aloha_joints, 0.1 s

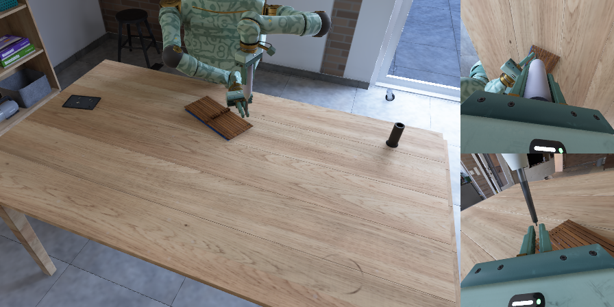R joints 93 -11 -122 98 28 -105 -29, 498 165 64, 89 40 -21, 41 -91 -1, 9. L joints 124 38 -93 100 148 -120 -15, 515 172 245, -1 0 -100, 88 -47 0, 36. Torso joints 207. Base. Camera 1688 298 948, -72 -12 -68, -17 99 1
[2.166, 0.662, -1.615, 1.739, 2.579, -2.088, -0.267, 0.33, 1.621, -0.195, -2.137, 1.712, 0.487, -1.834, -0.511, 0.08, 0.207, 0.000, 0.000, 0.000]

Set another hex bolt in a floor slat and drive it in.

[2.170, 0.661, -1.615, 1.737, 2.584, -2.091, -0.265, 0.24, 1.607, -0.152, -2.094, 1.788, 0.537, -1.850, -0.560, 0.09, 0.206, 0.000, 0.000, 0.000]
